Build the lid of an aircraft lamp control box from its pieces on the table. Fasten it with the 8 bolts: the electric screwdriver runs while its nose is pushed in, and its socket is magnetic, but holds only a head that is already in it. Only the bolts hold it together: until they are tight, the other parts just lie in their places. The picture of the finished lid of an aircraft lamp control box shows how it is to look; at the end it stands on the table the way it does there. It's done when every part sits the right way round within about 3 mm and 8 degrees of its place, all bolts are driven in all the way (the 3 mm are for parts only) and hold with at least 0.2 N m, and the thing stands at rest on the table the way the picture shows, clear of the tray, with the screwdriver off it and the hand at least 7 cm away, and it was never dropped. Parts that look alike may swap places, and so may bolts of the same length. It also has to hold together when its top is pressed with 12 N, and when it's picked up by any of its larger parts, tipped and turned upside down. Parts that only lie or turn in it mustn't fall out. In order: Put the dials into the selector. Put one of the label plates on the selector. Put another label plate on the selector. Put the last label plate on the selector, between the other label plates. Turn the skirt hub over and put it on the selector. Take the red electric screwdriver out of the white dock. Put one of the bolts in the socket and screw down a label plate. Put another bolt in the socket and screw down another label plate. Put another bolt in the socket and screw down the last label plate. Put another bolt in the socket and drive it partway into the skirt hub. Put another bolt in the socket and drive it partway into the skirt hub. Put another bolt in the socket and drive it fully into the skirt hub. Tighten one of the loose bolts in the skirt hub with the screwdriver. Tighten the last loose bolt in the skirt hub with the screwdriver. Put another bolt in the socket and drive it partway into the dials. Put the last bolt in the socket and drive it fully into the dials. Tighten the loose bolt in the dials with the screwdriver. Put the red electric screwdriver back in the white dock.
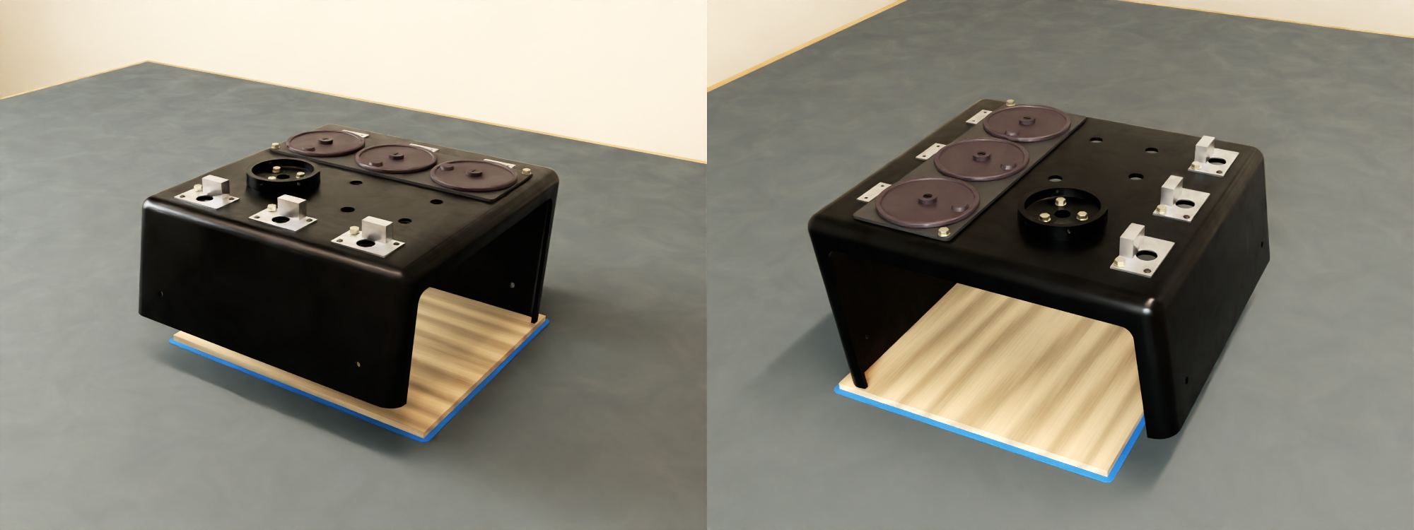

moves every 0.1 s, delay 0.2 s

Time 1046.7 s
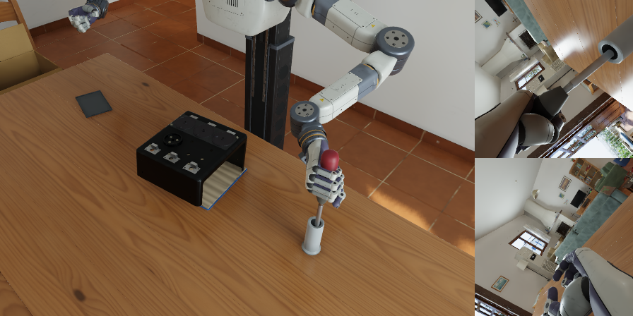C541 R375634580562483424422500437003t517534607i518560608m507543574r490540566l479539559e393593687 L557654395574509433567484572000t537434600i520465572m505467572r491472568l479472565e598623497

L500530500
L500526501r499484487
L499518501
L499512501l499488480
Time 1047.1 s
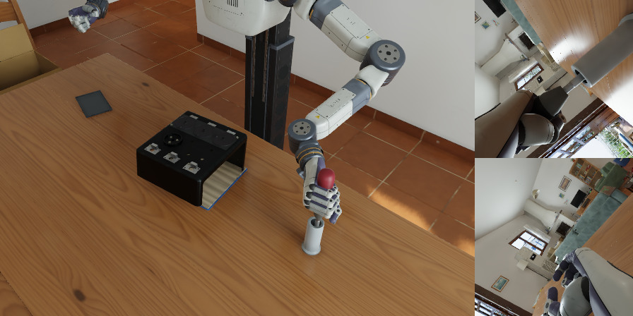C541 R375634580562483424422500437003t517534607i518560608m507543574r490540566l479539559e393593687 L557667395574509433567484572000t536435601i520465572m505467572r491472568l479472565e595633499

hold
L500501501
Lt498495498
hold
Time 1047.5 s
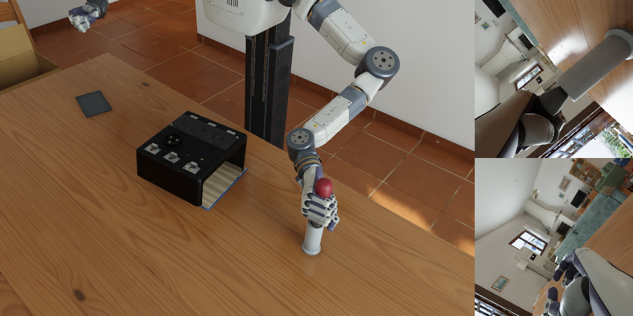C541 R375634581562483424422500437003t517534607i518560608m507543574r490540566l479539559e393593687 L557673395574509433568485572000t536435601i520465572m506467572r492472568l479472565e593637499

hold
L500501500r498484487
hold
L500502500
Lt497494496
L500504500
L500506500l500488480
L500500500501500500500
Lr497484488
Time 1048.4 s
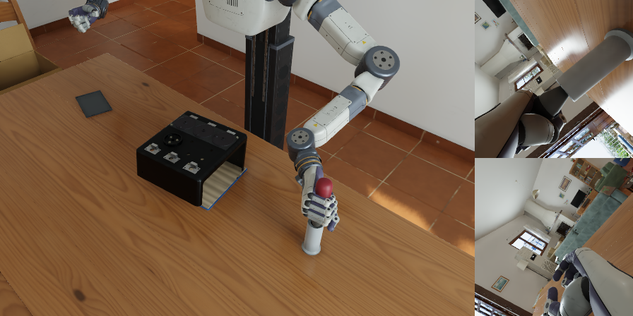C541 R375634581562483424422500437003t517534607i518560608m507543574r490540566l479539559e393593687 L557673395574510433568485572000t537435602i520465572m505467572r492472568l479472565e593637499

hold
L500497500499500500500
Ll499488480
Lr498484487
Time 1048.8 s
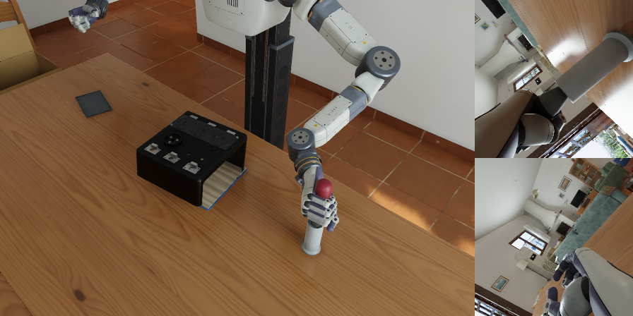C541 R376634580562483424422500437003t517534607i518560608m507543574r490540566l479539559e393593687 L557674396573511433568484572000t537435602i520465572m506467572r491472568l479471565e594636499

hold
hold
L501500499499500500500t498500500i501495494m500494493r499491491l498492490
Lt499503503i501498500m500494494
L501500499t499517514i501498523m500497506r499495497l500495493
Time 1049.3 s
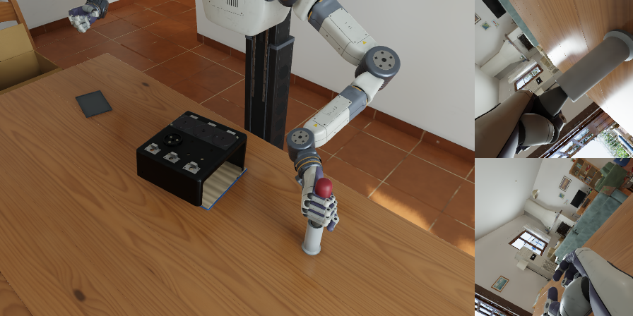C541 R375634580562483424422500437003t517534607i518560608m507543574r490540566l479539559e393593687 L557673396573510433568485572000t537435602i520465572m506467572r491472568l479471565e593637500

Lt491540523i502475548m499478538r498489526l501498506
L501500498500499500500t485561519i502444550m499452551r497462549l498481533
Lt483555508i503438528m499434541r496428549l494446539
Lt486538498i499462504r498434526l493435526
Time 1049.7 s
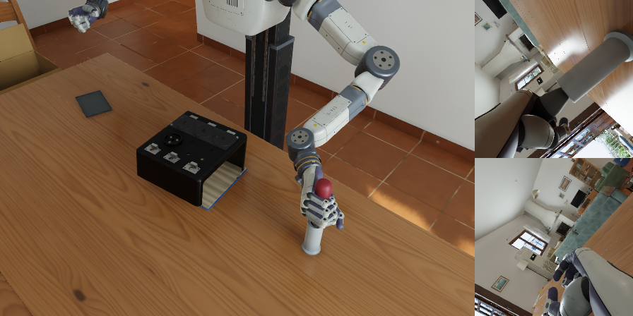C541 R375634581562483424422500437003t517534607i518560608m507543574r490540566l479539559e393593687 L557673396573509432568485572000t533462622i521454612m505458597r489467583l478469573e593637500

Lt492521495i499481496m500479502l495450504
L501500501t495510497i499488497m500490499r501486497l500475493
Lt498503499i500490497l501490495
Ll501495497
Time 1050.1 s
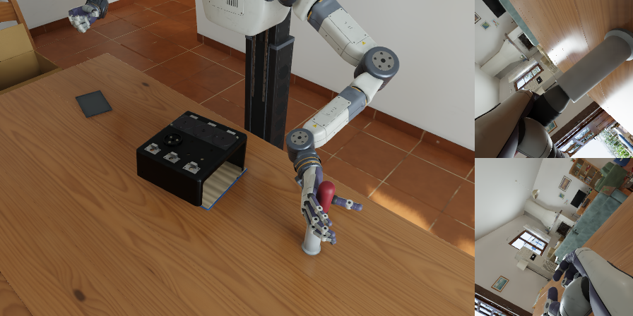C541 R375634580562483424422500437003t517534607i518560608m507543574r490540566l479539559e393593687 L557673395574509433567485572096t516512623i521402627m504400626r487397622l471403606e593637499

Lr500499500
hold
Lt500499500
L499500501
L498500503
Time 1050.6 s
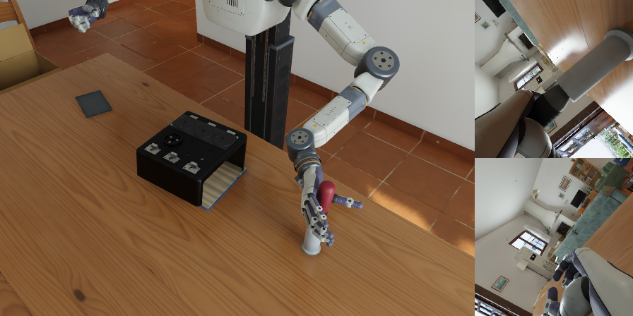C541 R375634580562483424422500437003t517534607i518560608m507543574r490540566l479539559e393593687 L557673396574509433567485572096t515513623i521395624m504394625r488393621l472398603e593637500

L494499506
L489499511
L482498517
L477497522
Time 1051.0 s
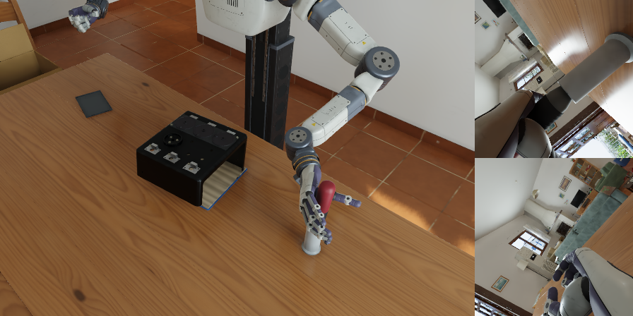C541 R376634580562483424422500437003t517534607i518560608m507543574r490540566l479539559e393593687 L556673397574509433567485572096t515512623i521395624m504394625r488393621l472397603e593637500

L472496525
L469494528
L473489525
L482481517
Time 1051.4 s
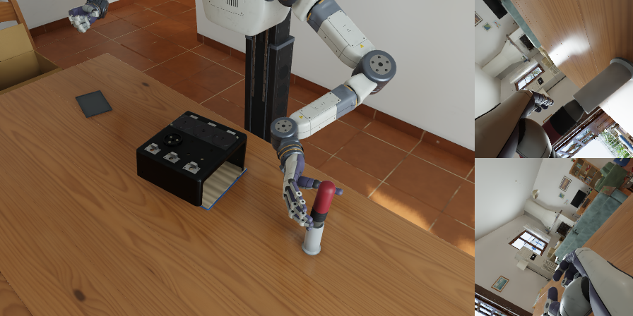C541 R375634580562483424422500437003t517534607i518560608m507543574r490540566l479539559e393593687 L546672406574509433568485572096t515512623i521394624m504394625r488393621l472397603e592640501

L493474507
L503470498
L507472494
L506479494e507482494
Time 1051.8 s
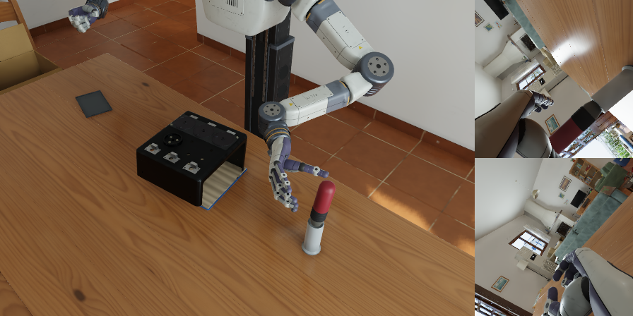C541 R375634580562483424422500437003t517534607i518560608m507543574r490540566l479539559e393593687 L539663412574509433568485572096t515512623i521394624m504394625r488393621l472397603e591641500

L504487496
hold
hold
hold
